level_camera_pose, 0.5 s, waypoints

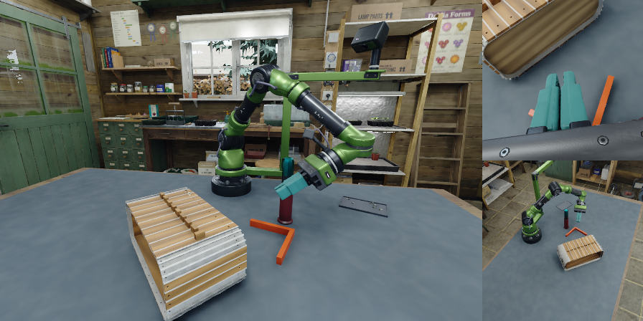R 102 221 516, -83 55 -5, -6 0 100, 6. Camera 366, 0 26 97, 100 0 0
R526555379417555495494500600006

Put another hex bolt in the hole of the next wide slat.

R484551376402517506506500600000
